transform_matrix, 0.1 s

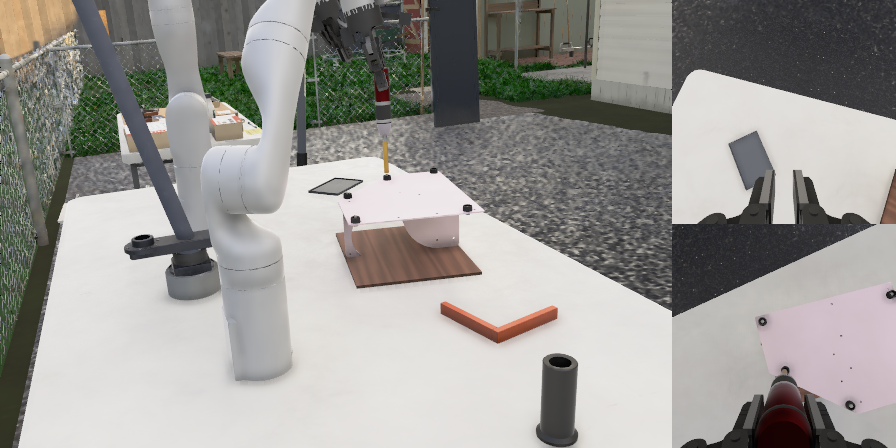R 447 118 346, 21 -14 -97, -44 -90 3, 32. L 479 450 381, 40 11 -91, 27 -96 0, 14. Camera -79 -1207 510, 28 91 -32, 95 -31 -6
right matrix: 0.874 -0.440 0.206 0.447 -0.420 -0.897 -0.135 0.118 0.244 0.032 -0.969 0.346; gripper: 0.032
left matrix: 0.874 0.268 0.405 0.479 0.245 -0.963 0.110 0.450 0.420 0.003 -0.908 0.381; gripper: 0.014

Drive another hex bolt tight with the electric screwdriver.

right matrix: 0.874 -0.440 0.205 0.447 -0.421 -0.898 -0.131 0.117 0.242 0.028 -0.970 0.347; gripper: 0.022
left matrix: 0.874 0.268 0.405 0.479 0.245 -0.963 0.110 0.450 0.420 0.002 -0.908 0.381
